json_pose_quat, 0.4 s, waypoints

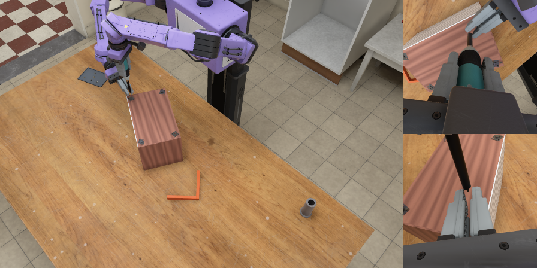R 461 -31 996, 9 91 -40, 99 -10 0, 9. L 462 -18 1133, 0 0 -100, -88 -47 0, 31. Base. Camera 929 951 2122, -39 -44 -81, -74 67 0
{"right": {"position": [0.461, -0.031, 0.996], "rotation": [0.367, -0.622, -0.560, -0.407], "gripper": 0.009}, "left": {"position": [0.462, -0.018, 1.133], "rotation": [0.002, -0.857, 0.515, -0.001], "gripper": 0.031}, "base": [0.000, 0.000, 0.000]}

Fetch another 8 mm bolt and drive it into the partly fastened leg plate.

{"right": {"position": [0.459, -0.047, 1.000], "rotation": [0.348, -0.615, -0.576, -0.411], "gripper": 0.010}, "left": {"position": [0.463, -0.022, 1.142], "rotation": [0.002, -0.864, 0.504, -0.001], "gripper": 0.000}}
